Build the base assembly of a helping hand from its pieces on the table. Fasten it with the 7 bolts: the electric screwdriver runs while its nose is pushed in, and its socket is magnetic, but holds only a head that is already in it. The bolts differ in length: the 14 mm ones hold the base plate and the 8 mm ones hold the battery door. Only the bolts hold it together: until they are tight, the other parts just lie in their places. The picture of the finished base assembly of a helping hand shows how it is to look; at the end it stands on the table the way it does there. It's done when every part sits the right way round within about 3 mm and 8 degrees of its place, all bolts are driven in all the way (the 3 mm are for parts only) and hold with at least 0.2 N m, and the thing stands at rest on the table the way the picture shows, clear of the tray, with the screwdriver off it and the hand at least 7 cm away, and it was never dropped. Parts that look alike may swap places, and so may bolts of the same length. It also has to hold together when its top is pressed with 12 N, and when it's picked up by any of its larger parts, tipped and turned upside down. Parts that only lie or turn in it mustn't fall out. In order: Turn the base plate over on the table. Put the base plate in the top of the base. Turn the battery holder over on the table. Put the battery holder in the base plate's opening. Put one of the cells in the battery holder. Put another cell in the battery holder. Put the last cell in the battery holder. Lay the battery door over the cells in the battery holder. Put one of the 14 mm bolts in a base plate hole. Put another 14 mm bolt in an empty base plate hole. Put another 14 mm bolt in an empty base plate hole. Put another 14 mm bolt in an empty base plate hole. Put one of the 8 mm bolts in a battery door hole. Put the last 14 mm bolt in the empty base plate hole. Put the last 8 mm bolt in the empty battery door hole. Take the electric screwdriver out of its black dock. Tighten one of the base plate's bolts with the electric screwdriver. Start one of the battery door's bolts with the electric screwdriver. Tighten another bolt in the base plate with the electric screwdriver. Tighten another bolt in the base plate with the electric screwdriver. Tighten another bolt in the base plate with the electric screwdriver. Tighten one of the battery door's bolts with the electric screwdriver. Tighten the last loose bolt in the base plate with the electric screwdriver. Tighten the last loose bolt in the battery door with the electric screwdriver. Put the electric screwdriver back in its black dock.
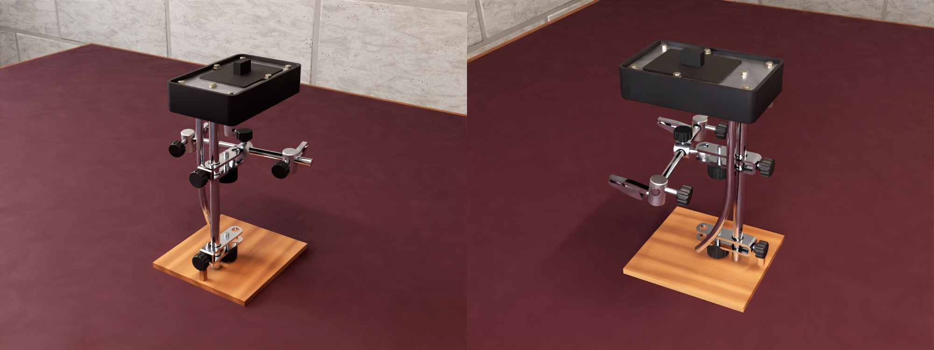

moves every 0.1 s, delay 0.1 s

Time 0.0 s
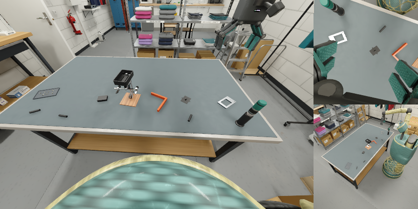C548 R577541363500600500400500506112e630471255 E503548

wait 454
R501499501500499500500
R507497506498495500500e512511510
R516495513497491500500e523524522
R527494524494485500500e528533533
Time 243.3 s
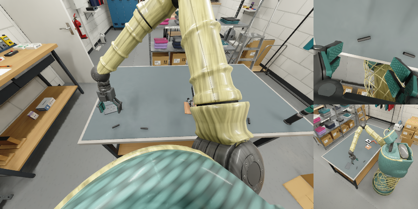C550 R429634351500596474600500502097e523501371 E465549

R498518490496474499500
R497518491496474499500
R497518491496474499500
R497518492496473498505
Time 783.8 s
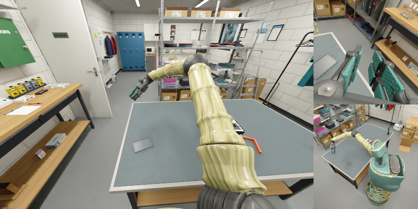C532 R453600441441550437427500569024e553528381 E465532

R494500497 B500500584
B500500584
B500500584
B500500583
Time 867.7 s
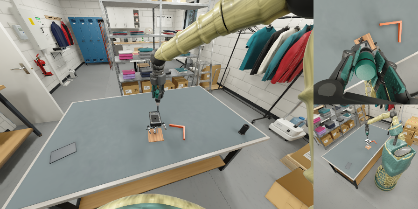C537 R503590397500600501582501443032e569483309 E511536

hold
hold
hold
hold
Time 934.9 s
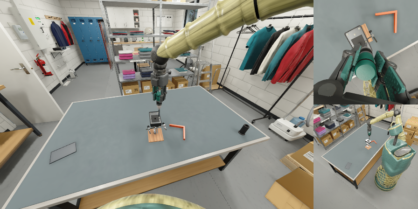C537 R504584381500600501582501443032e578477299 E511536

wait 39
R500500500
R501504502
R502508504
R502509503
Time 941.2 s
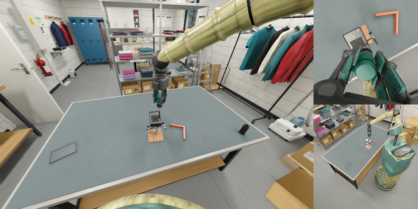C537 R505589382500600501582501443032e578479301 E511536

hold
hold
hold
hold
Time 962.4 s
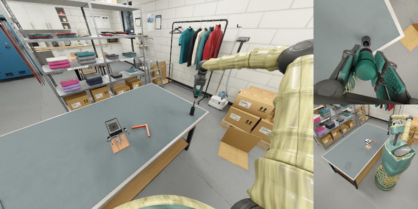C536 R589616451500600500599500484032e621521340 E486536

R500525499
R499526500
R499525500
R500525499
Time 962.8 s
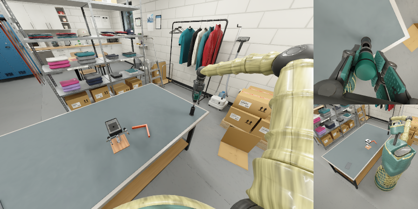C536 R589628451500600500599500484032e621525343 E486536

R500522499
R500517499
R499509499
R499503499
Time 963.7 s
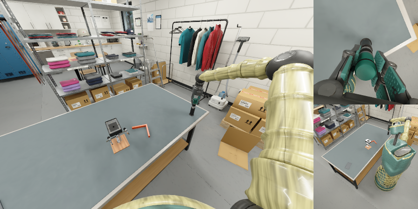C536 R589638450500600500599500484032e618528346 E486536

hold
R499498499
hold
hold
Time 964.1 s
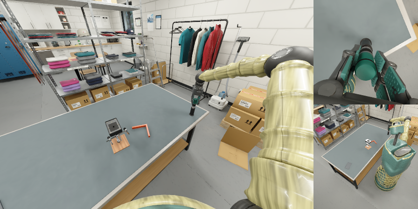C536 R589638450500600500599500484032e617527346 E486536

hold
hold
hold
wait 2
R499499499500500500524
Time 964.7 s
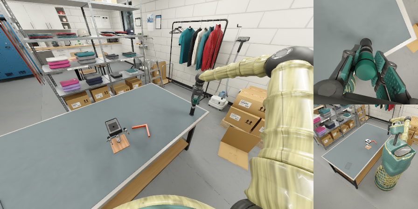C536 R589638450500600500599500484032e617527346 E486536

hold
hold
hold
R500498500
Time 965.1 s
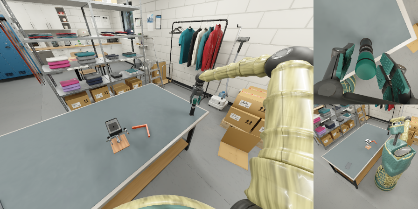C536 R589638450500600500599500484056e617527346 E486536

R500492500
R499483499500500500507
R499473499
R499466500500500500507
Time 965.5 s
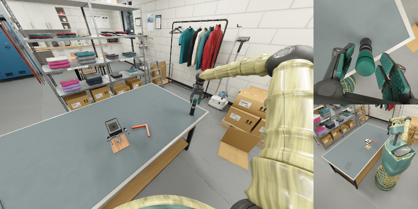C536 R589635450500600500599500484061e618525345 E486536

R499464500
R499467500
R500474500
R500483499
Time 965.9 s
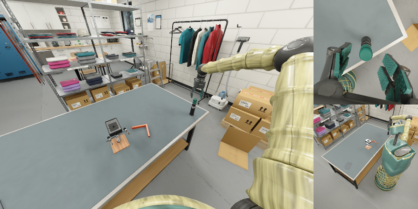C536 R589620451500600501599501484067e618519341 E486536

hold
R499498500500500500505
hold
hold
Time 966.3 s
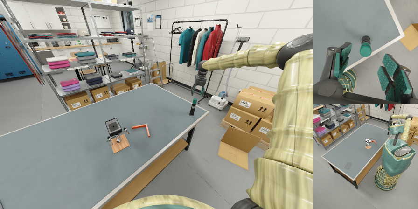C536 R589616451500600500599500484073e618517340 E486536

R499499499500500499497
hold
hold
hold
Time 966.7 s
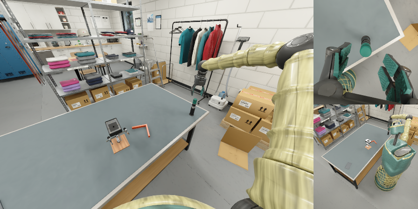C536 R589615450500600500599500484070e617517341 E486536

hold
Re489491501
hold
hold
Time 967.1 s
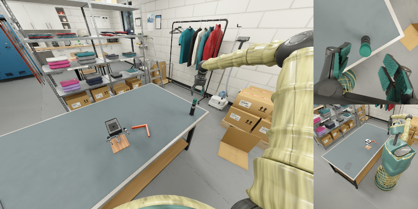C536 R589616450500600500599500484070e615516341 E486536

R500499499
hold
hold
hold
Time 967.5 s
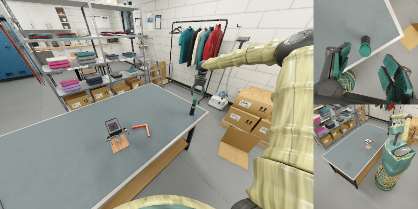C536 R589616450500600500599500484070e614515341 E486536

hold
hold
hold
hold
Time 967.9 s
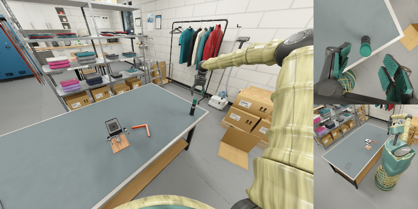C536 R589616450500600500599500484070e614515341 E486536

hold
hold
hold
hold
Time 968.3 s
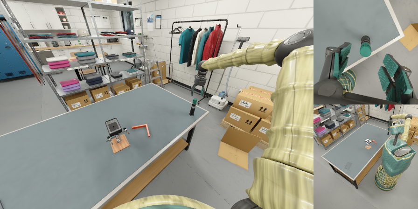C536 R589615450500600500599500484070e615515341 E486536

hold
hold
hold
hold
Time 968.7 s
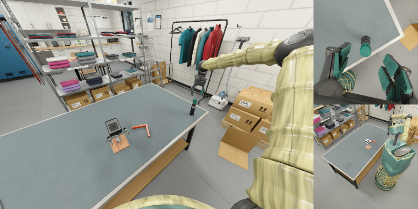C536 R589615450500600500599500484070e615515341 E486536

done
